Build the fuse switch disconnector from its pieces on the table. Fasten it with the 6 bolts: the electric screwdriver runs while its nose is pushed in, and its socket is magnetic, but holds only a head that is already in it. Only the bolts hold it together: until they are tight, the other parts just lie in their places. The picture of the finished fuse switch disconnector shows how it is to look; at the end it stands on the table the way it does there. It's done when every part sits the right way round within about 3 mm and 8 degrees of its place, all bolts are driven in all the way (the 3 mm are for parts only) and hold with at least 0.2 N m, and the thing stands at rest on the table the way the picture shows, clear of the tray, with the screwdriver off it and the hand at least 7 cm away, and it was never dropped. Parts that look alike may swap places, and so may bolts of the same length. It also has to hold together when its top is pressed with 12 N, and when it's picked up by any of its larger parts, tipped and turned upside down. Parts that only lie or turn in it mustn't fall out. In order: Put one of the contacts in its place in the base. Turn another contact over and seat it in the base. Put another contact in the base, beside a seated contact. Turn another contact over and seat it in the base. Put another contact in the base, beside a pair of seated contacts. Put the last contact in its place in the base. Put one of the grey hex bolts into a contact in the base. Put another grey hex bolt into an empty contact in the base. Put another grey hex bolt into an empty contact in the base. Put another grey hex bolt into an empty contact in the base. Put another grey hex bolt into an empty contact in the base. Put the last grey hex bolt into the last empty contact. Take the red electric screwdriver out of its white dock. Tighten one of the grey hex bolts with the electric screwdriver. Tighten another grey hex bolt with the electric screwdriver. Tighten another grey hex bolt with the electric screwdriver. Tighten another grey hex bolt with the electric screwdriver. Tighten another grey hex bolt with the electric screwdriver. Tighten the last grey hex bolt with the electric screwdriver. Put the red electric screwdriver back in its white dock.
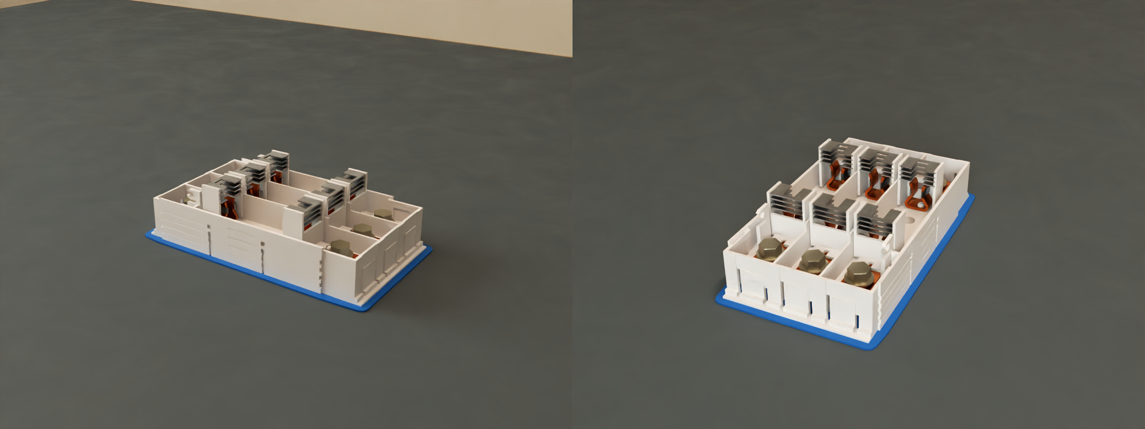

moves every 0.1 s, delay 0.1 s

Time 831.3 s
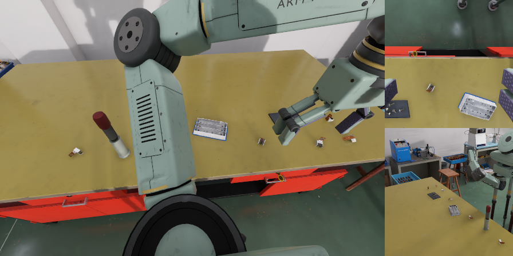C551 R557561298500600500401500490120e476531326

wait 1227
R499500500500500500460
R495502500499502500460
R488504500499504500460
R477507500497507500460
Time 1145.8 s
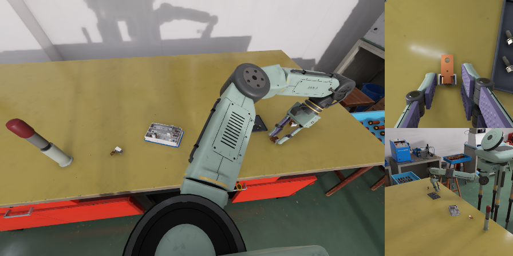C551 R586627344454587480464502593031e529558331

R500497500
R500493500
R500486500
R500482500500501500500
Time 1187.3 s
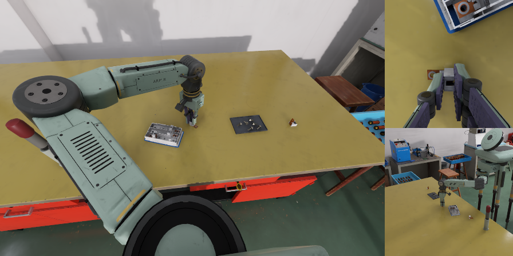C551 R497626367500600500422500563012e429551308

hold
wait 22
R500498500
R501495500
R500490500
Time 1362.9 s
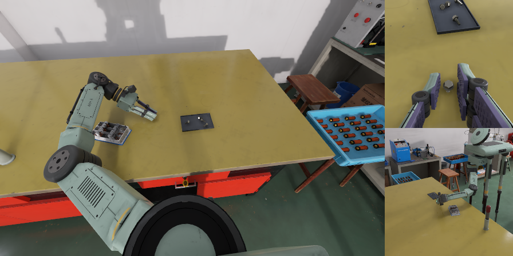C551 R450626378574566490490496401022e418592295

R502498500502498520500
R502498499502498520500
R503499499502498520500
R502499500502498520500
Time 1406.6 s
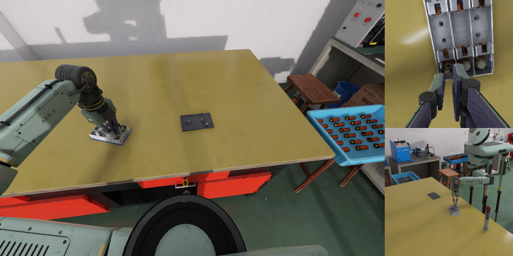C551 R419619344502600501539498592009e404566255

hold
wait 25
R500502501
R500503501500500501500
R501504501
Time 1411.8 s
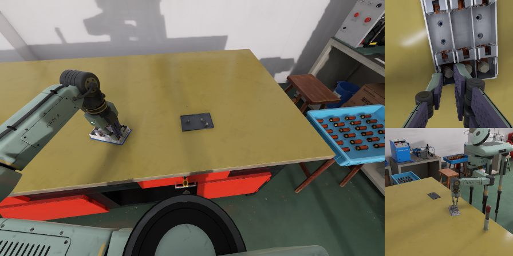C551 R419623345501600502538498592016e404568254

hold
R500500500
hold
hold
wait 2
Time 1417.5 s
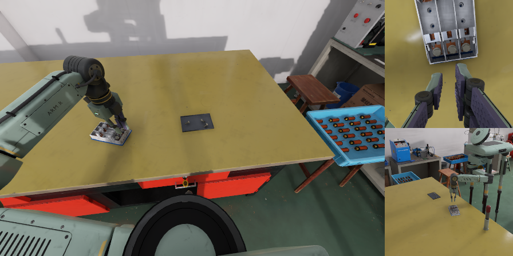C551 R430613348502600501539498592017e405563261

R549500516499501498500e506496530
R549501517499501498500
R548503517
R549504516499501498500e510499535
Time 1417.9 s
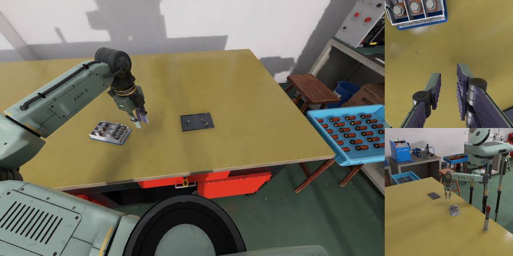C551 R447613354504600500540499592021e407561271

R549503515
R548502515500501498500
R547502515500501498500e515499534
R547501517499502498500
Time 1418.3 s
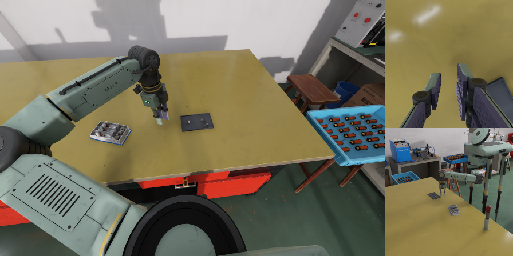C551 R467615360505600499541499591021e412561285

R548500518
R547502517499501498500e522499535
R546503516
R545503515500501498500
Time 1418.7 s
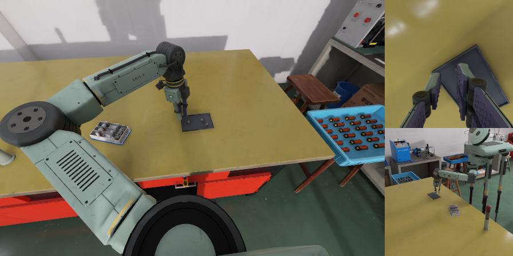C551 R489615368508600497543500590021e423560303

R545503514e525502531
R538506512500501499500
R528507509
R517508506500500499500
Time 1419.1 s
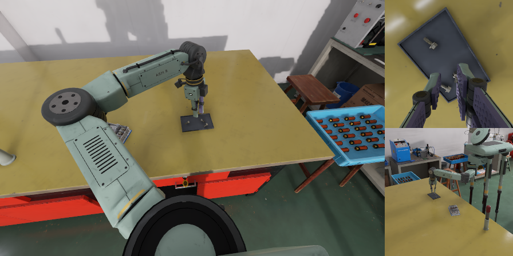C551 R504618372509600496544500590021e431562313

R508506503500500499500
R502504501
hold
hold
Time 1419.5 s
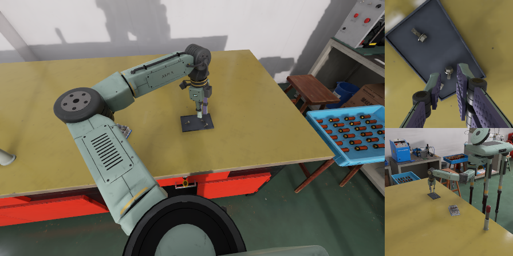C551 R507620373509599496544500590021e434564316

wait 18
R500503500
R500507500e500500500
R500511500500501500500
R500514501
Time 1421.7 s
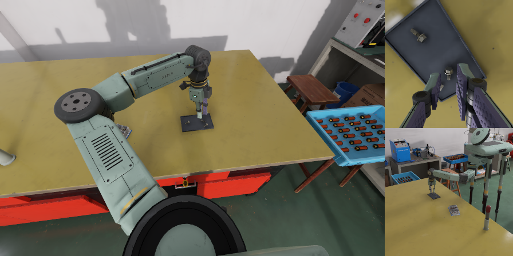C551 R507622373509599496544500590021e434564316

R500515501500501500500
R500515501
R500511500
R499509499
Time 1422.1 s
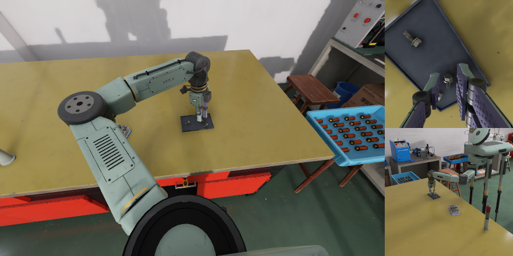C551 R507628374509599495545500589021e434568316

R499505500
R500503500
hold
R500500500
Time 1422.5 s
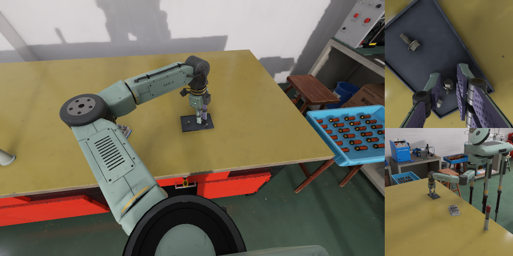C551 R507630374509599496545500589021e434569316

R500500500500500500488
hold
R500500500
hold
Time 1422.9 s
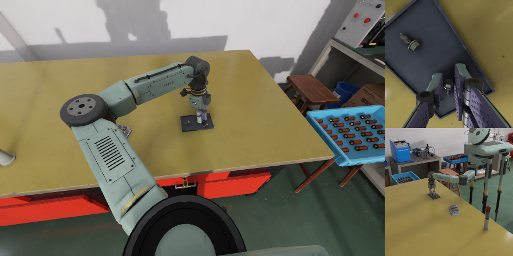C551 R507630374509599496545500589014e434569316

hold
R500500500500500500494
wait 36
R500497500
R500494500
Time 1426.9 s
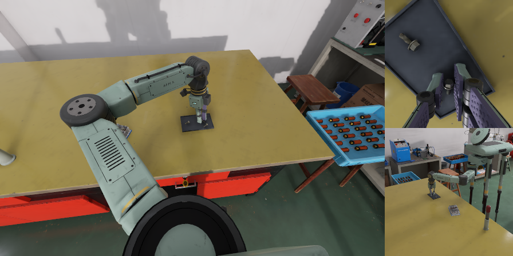C551 R507629374509599496545500589014e434568316

R499488500e500491498
R498483500
R496481499501501502500
R494481498503501505500
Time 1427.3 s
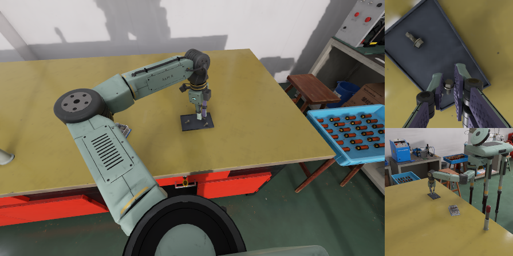C551 R506622373508600496546500589014e434563315

R489485495505502509500
R482490493507502513500e498476493
R477495491508503517500
R475498490510503519500
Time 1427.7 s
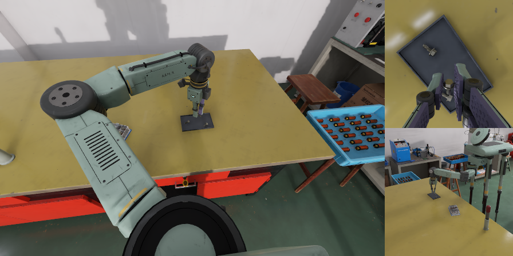C551 R500618371492599506548499588014e433556313

R474501489511504520500
R473502489511503520500e501477490
R472501489511503520500
R473500490511503519500e500485493
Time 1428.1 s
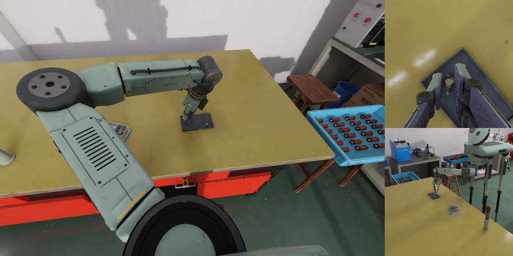C551 R488618367465591522553499585014e433546309

R473500490511504519500e496498496
R472502490512504519500
R473503490512503519500
R472503489513503519500
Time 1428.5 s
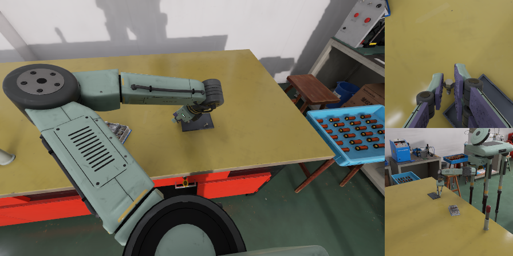C551 R478619363447576537557499582014e432545307

R472503489513503519500
R472504489513503518500
R475505490512503517500
R479508491510502515500
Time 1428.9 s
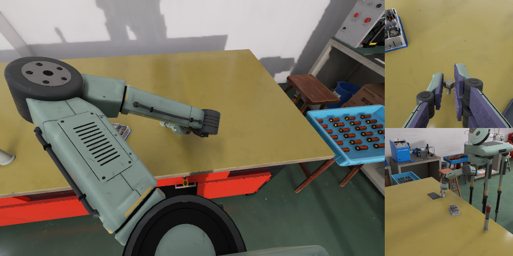C551 R466621358431549554561499579014e434542308

R484510494508502511500
R488512496505501507500
R494511497503501504500
R498508499
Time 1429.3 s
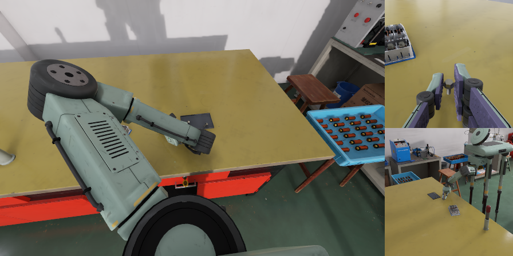C551 R461625356427536559563500578014e435546311

R500505500500500500500
hold
hold
hold
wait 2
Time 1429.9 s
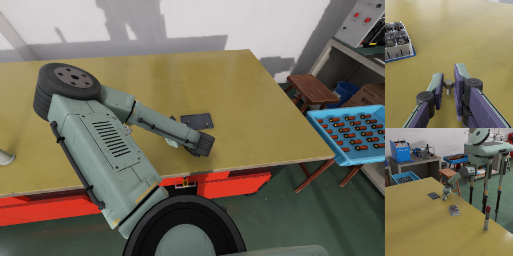C551 R461626356427536559563500578014e435547312

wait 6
R500502500
R500503500501500500500
R500503500
R499503501501500499500
R500502501
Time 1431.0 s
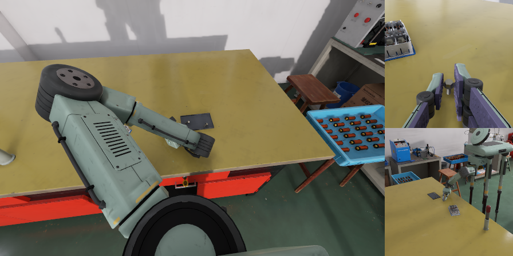C551 R460627356428535559563499578014e435548312

R500502500
hold
R500500500
hold
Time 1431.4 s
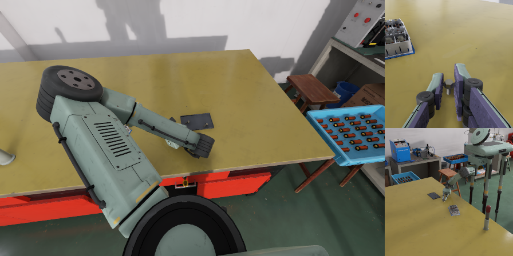C551 R460628357428535559563498578014e435549313

hold
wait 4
R500500500500500500514
R500500500500500500508
hold
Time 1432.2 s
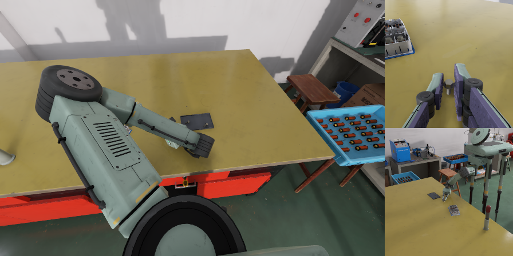C551 R460628357428536559563498578018e435549312

hold
hold
R500499500499500499500
R500499500497499496500
R500498501494497492500
